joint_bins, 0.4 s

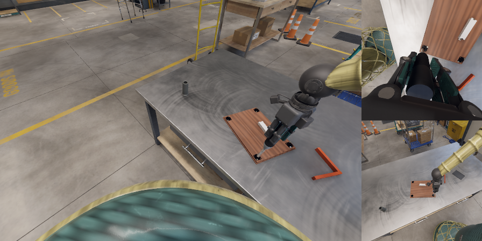R joints 160 38 12 135 -57 -49 16, 500 -280 206, -5 0 -100, 51 -86 -2, 34. Torso joints 580. Camera 126 14 663, 63 12 -77, 19 -98 0

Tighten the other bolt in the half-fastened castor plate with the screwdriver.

130 129 125 131 126 129 129 0 128
